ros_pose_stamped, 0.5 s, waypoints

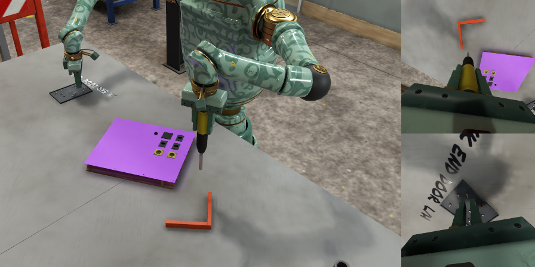R 432 -439 44, -1 0 -100, 58 82 0, 11. L 479 311 273, 0 0 -100, 41 -91 0, 30. Base. Camera 1139 922 972, -57 -53 -63, -71 71 4
right_pose: {position: {x: 0.4319, y: -0.4388, z: 0.0441}, orientation: {x: -0.303, y: -0.953, z: 0.000, w: 0.003}}
right_gripper: {position: 0.0108}
left_pose: {position: {x: 0.4789, y: 0.3112, z: 0.2735}, orientation: {x: -0.977, y: -0.211, z: -0.001, w: 0.002}}
left_gripper: {position: 0.0300}
base: {forward: 0.0000, left: 0.0000, turn_left: 0.000}

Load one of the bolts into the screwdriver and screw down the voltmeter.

right_pose: {position: {x: 0.4316, y: -0.4392, z: 0.0304}, orientation: {x: -0.299, y: -0.954, z: -0.002, w: 0.000}}
left_pose: {position: {x: 0.4906, y: 0.1972, z: 0.2749}, orientation: {x: -0.981, y: -0.195, z: 0.000, w: 0.000}}
left_gripper: {position: 0.0200}
base: {forward: 0.0000, left: -0.0001, turn_left: 0.000}
